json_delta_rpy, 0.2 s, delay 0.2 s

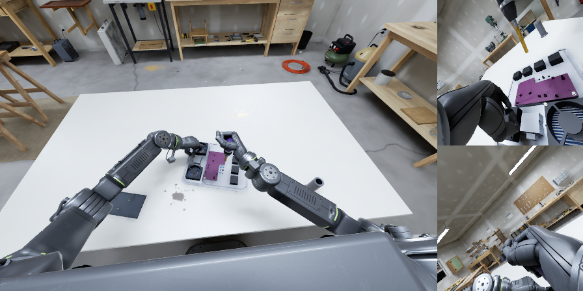R 441 -22 1056, 28 96 -1, 94 -27 22, 0, tips 30 55 85, 17 32 56, 5 30 58, -8 24 57, -17 24 56. L 539 53 837, 6 -17 -98, -33 93 -18, 2, tips 15 -28 91, 15 -51 91, 5 -36 62, -9 -34 55, -18 -33 50. Base. Head -6 54. Camera 126 -8 1454, 58 -6 -81, -10 -99 0

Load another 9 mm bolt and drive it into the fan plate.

{"right": {"position": {"x": 1.0, "y": 15.6, "z": -6.6}, "rotation": {"roll": 0.1, "pitch": 2.4, "yaw": -7.3}, "index": {"index_x": 1.0, "index_y": -0.8, "index_z": 0.7}}}
